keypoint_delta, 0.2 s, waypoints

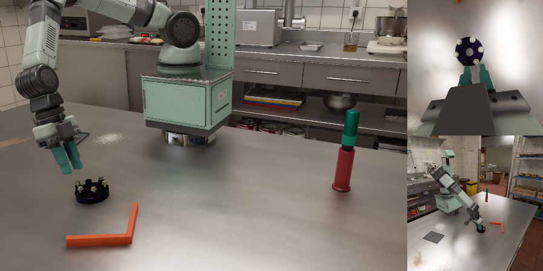R -334 404 818, 30 94 -15, -52 3 -85, 22. Camera 480, 0 36 93, 100 0 0

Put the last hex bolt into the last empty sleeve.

R507489512481506495477505509
